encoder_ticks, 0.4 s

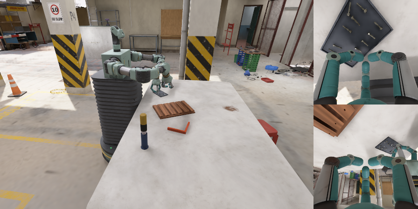R joints 92 38 -94 111 -106 64 100, 496 -45 156, 14 51 -85, -72 64 26, 14, tips 0 -15 133, 13 7 133, -13 7 133. L joints 80 32 -100 127 -137 100 0, 359 108 24, 0 -1 -100, 40 -91 0, 12, tips 0 14 133, 12 -7 133, -12 -7 132. Torso joints 301. Base. Camera 585 -1430 702, -13 88 -47, 99 14 0
3094,2484,981,3309,840,2782,3188,14,0,-15,133,13,7,133,-13,7,133,2958,2415,910,3497,490,3183,2049,12,0,14,133,12,-7,133,-12,-7,132,301,0,0,2048

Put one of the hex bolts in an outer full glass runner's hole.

3095,2484,981,3310,839,2782,3189,14,0,-15,133,13,8,133,-13,7,133,2949,2414,906,3493,482,3177,2051,12,0,14,132,12,-6,133,-12,-7,132,301,0,0,2048
